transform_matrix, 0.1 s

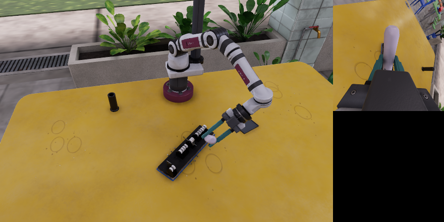R 503 3 171, 8 -76 -65, -68 -52 52, 29. Camera 1053 -237 860, -73 11 -68, 18 98 -2
matrix: 0.731 -0.678 0.076 0.503 -0.402 -0.518 -0.755 0.003 0.551 0.522 -0.651 0.171; gripper: 0.029

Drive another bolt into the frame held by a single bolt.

matrix: 0.562 -0.824 0.070 0.473 -0.422 -0.359 -0.833 0.005 0.711 0.439 -0.550 0.192; gripper: 0.000
